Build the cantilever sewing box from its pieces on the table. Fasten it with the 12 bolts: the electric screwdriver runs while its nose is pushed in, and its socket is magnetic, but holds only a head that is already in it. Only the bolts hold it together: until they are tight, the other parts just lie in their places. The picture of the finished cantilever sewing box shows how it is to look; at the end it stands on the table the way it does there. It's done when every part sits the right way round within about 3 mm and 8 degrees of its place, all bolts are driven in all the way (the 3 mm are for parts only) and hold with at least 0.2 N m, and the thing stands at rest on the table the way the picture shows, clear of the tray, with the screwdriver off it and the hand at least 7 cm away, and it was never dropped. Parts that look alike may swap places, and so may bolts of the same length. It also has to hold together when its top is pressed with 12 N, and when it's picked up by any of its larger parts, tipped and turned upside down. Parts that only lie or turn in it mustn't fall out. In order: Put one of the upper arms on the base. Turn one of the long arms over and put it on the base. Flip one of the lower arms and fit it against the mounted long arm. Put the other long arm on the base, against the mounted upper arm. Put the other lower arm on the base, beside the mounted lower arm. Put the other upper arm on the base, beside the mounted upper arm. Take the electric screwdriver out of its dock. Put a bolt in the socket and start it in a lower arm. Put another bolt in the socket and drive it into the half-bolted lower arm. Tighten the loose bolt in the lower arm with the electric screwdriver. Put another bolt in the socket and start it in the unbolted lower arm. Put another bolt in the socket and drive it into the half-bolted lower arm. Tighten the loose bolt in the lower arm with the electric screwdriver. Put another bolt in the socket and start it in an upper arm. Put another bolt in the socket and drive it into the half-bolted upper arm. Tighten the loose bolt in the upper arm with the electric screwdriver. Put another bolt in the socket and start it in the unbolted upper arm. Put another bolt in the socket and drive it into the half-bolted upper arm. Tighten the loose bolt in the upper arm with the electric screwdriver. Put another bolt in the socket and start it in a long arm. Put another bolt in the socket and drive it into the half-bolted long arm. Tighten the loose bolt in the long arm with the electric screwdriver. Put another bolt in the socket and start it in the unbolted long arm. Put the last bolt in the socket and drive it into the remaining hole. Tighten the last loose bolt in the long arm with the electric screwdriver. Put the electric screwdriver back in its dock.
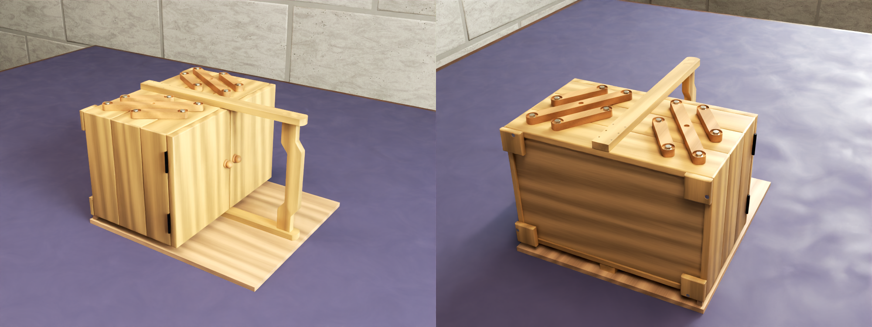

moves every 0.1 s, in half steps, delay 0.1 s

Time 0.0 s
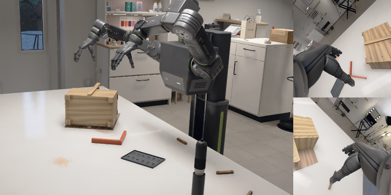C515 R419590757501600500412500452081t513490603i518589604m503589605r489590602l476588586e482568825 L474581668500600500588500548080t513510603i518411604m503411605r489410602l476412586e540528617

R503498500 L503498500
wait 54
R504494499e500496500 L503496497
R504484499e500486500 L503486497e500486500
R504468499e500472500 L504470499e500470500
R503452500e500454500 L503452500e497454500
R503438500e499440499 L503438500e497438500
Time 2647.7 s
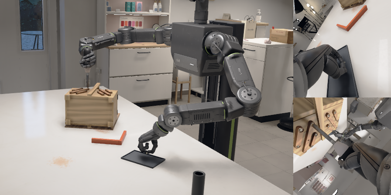C515 R424586697460522411591518463000t513539602i517547604m505528597r489539603l477539591e472559796 L505656601500600499597500475000t515466590i516455591m505462553r491464548l482465544e599597599

L503498500r500500499
Li501505497
Rt498512495
Lm500500499
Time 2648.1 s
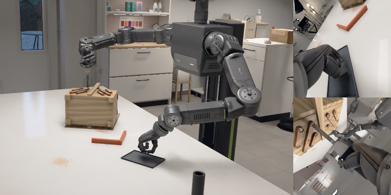C515 R424586697460522411591518463000t513539602i517547604m505528597r489539603l476540591e472559796 L505656601500600500597500475000t515466590i516455591m505462553r491464547l482465543e599596598

L504496502
L508494509
L518492519
L530492532
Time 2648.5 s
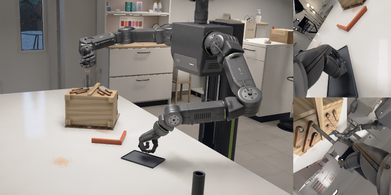C515 R424586697460522411591518463000t513539602i517547604m505528597r489539603l476540591e472559796 L506655602500600499597500475000t515466590i516455591m505462552r491464547l482465543e600596598

L544494546
L551496557500504500500
L551498557500510500500
L545498551500518500500
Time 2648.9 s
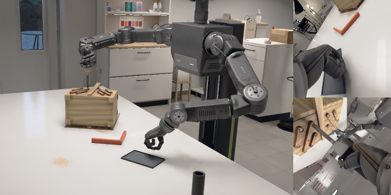C515 R424586697460522411591518463000t513539602i517547604m505528597r489539603l476540591e472559796 L513654610500600499596500473000t515466590i516455591m505462552r491464547l482465543e607593599

L534500539503526500500
L525500526503534500500
L516500517503542500500
L512500513500546500500
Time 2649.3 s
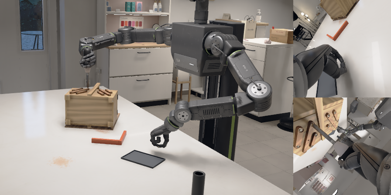C515 R424586697460522411591518463000t513539602i517547604m505528597r489539603l476540591e472559796 L517655615500600500590500457000t515466590i516455591m505462552r491464547l482465543e609590597

L511500509500548500500
L511502509500548500500
L508502509500548500500
Rl501498499 L508500509500548500500
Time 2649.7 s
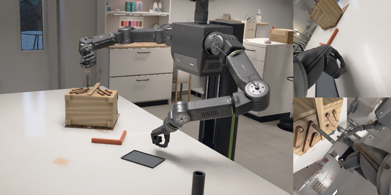C515 R424586697460522411591518463000t513539602i517547604m505528597r489539603l476540591e472559796 L519655616499600499575500434000t515466590i516455591m505462552r491464547l482465543e606590596

L508500509500548500500
L510500510501548499500
L510500510501548499500
L510500510500548500500
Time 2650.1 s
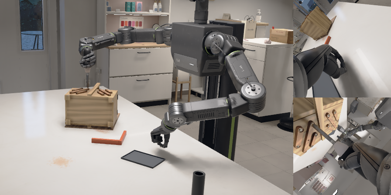C515 R424586697460522411591518463000t513539602i517547604m505528597r489539603l477539591e472559796 L520655618500600500555500416000t515466590i516455591m505462552r491464547l482465543e602592596

Rl500499500 L508500509500548500500
L508500509500546500500
L511502509500546500500e465500492
L510500510500548500500e464492488
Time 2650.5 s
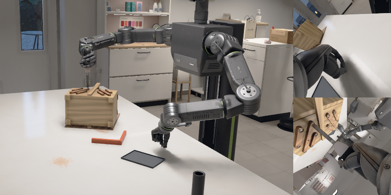C515 R424586697460522411591518463000t513539602i517547604m505528597r489539603l476540591e472559796 L521656619499600500531500405000t515466590i516455591m505462552r491464547l482465543e597594596

L511500509500548500500e461486485
L510500510500548500500e459486486
L511502509501548499500e459488489
L510502507500548500500e458488490
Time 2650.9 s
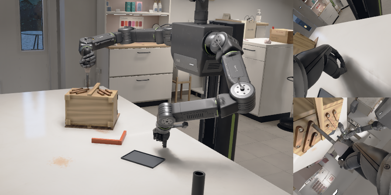C515 R424586697460522411591518463000t513539602i517547604m505528597r489539603l476540591e472559796 L523656621499600500503500400000t515466590i516455591m505462552r491464547l482465543e591591594

L510500507500546500500e458488490
L508500509500546500500e459488492
Rt498511496 L508502509500542500500e459488492
L508506509500538500500
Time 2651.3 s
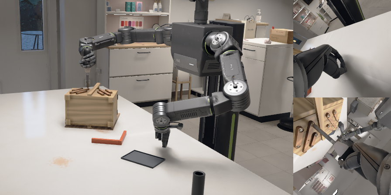C515 R424586697460522411591518463000t513539602i517547604m505528597r489539603l476540591e472559796 L524656622499600500477500403000t515466590i516455591m505462552r491464547l482465543e585589592

L507508507500530500500e469490496
L506510503500520500500
L504508502e480492497
Rt498512495 L503508500
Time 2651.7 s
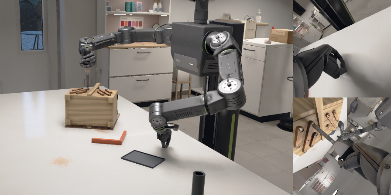C515 R424586697460522411591518463000t513539602i517547604m505528597r489539603l476540591e472559796 L525658623499600500464500407000t515466590i516455591m505462552r491464547l482465543e581588591

L501504501500502500500
hold
hold
hold
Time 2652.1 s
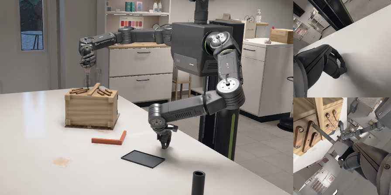C515 R424586697460522411591518463000t513539602i517547604m505528597r489539603l476540591e472559796 L525659623499600500464500407000t515466590i516455591m505462552r491464547l482465543e581587591

Rt498511496
hold
L503500500
L503504500e493494498
Rt498512495 L503506500
Le490490495
L503504500
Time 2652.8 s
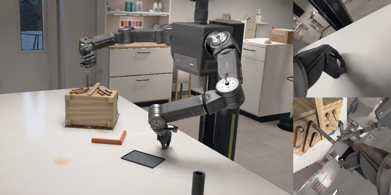C515 R424586697460522411591518463000t513539602i517547604m505528597r489539603l476540591e472559796 L525660623499600500463500407000t515466590i516455591m505462552r491464547l482465543e580587591

Le490490495
L503502500t500498499i500503498
L501498499t500499500i500501500e489488494
Lt500501500i500499500
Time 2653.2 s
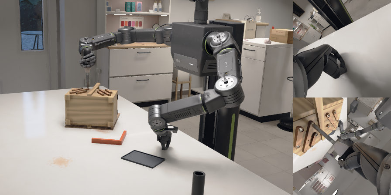C515 R424586697460522411591518463000t513539602i517547604m505528597r489539603l476540591e472559796 L525660623499600500464500407000t515466590i516455591m505462552r491464547l482465543e579585590

Rt498511496 L503500500t500502500i500498500e499504501
Lt500503500i500497500
Rl501498499 Lt500504500i500495500m500501503r500501502l500501502
L501498501t499504500i499496500m500501505r500502505l501502505
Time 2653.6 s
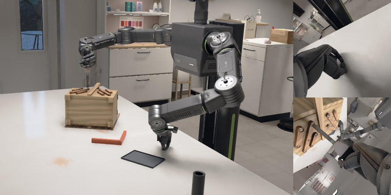C515 R424586697460522411591518463000t513539602i517547604m505528597r489539603l476540591e472559796 L525660623499600500464500407000t515469590i516452591m505462553r491464547l481465543e579585590

Rt498512495 Lm500500506r500500504l500500503
Li499499501m500500505r500500502l500500502
Rl500499500 L503498500m500500505r500500502l500500501
L503494500m500501503r500500503
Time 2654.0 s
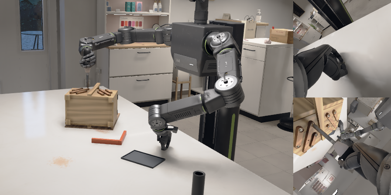C515 R424586697460522411591518463000t513539602i517547604m505528597r489539603l477539591e472559796 L525660623499600500464500407002t514471590i515449592m505463560r492465552l482466547e579585590

L503490500m500500502r500500502l500500501e496488496
L503482500r500500502l500500501
L501480499l500500501
L503486500l500500501
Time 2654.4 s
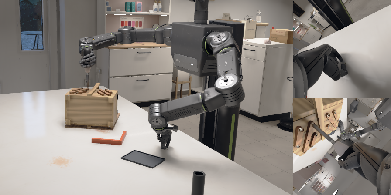C515 R424586697460522411591518463000t513539602i517547604m505528597r489539603l476540591e472559796 L525658623499600500464500407003t514472590i515449592m506463562r492466554l482467548e579583589

Lr500501501l501501502
hold
Lm500500501
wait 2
L499498501e492494497
L494494503
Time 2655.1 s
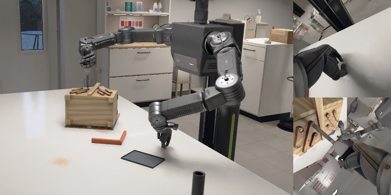C515 R424586697460522411591518463000t513539602i517547604m505528597r489539603l476540591e472559796 L525657623499600500464500407003t514472590i515449592m506463563r492466555l482468550e579583589

L490490504
L486486508e479488498
Rm500499500 L481484509
L483484508e476484498
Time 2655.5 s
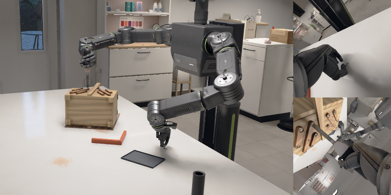C515 R424586697460522411591518463000t513539602i517547604m505528597r489539603l476540591e472559796 L523655624499600500463500407003t514472590i515449592m506463563r492466555l482468550e576581589

L486488505
hold
hold
hold
